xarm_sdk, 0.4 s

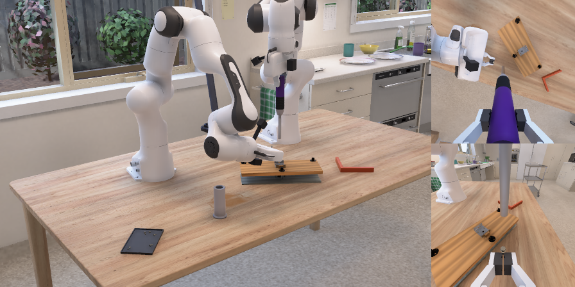R 485 -131 170, -9 96 -28, 100 9 0, 2. L 483 -81 411, -2 1 -100, -38 92 1, 30. Camera 1763 -1279 768, -77 55 -31, 59 81 -2
right.set_servo_cartesian([484.9, -130.7, 169.8, 179.5, -73.8, 95.6])
right.set_gripper_position(19)
left.set_servo_cartesian([482.9, -81.1, 410.9, 179.2, -0.9, -157.5])
left.set_gripper_position(323)

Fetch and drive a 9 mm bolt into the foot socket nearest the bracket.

right.set_servo_cartesian([510.8, -127.9, 179.5, 179.8, -78.9, 95.2])
right.set_gripper_position(3)
left.set_servo_cartesian([508.1, -114.3, 423.4, 179.8, -1.0, -169.9])
left.set_gripper_position(1)
